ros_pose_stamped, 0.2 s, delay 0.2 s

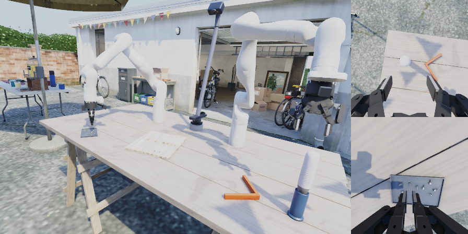R 562 -459 72, -4 -8 -100, 46 88 -9, 10. L 460 672 297, 34 5 -94, 14 -99 0, 71. Camera 1170 656 466, -78 -57 -27, -60 80 6
right_pose: {position: {x: 0.5622, y: -0.4593, z: 0.0722}, orientation: {x: -0.239, y: -0.970, z: 0.045, w: 0.007}}
right_gripper: {position: 0.0104}
left_pose: {position: {x: 0.4599, y: 0.6724, z: 0.2967}, orientation: {x: -0.983, y: -0.067, z: -0.172, w: 0.013}}
left_gripper: {position: 0.0706}

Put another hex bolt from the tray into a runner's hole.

right_pose: {position: {x: 0.5549, y: -0.4566, z: 0.0530}, orientation: {x: -0.235, y: -0.971, z: 0.045, w: 0.007}}
